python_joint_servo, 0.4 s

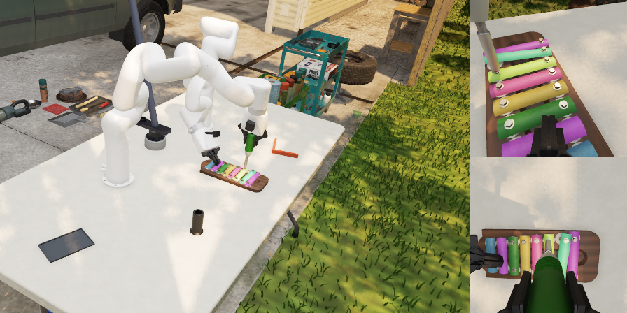R joints 7 18 34 105 0 58 -53, 470 27 186, -9 15 -98, 100 4 -8, 36. L joints 40 11 24 152 -122 48 159, 331 -3 49, 78 -26 -56, -31 -95 1, 0. Camera 1058 -1475 1010, -35 80 -49, 88 46 12
right.servo_j([0.126, 0.315, 0.587, 1.839, 0.002, 1.017, -0.921])
right.gripper.move(0.036)
left.servo_j([0.702, 0.191, 0.417, 2.648, -2.125, 0.833, 2.770])
left.gripper.move(0.000)

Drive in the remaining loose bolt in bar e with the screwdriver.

right.servo_j([0.129, 0.314, 0.589, 1.841, 0.002, 1.015, -0.916])
right.gripper.move(0.026)
left.servo_j([0.700, 0.201, 0.414, 2.649, -2.128, 0.831, 2.770])
left.gripper.move(0.001)
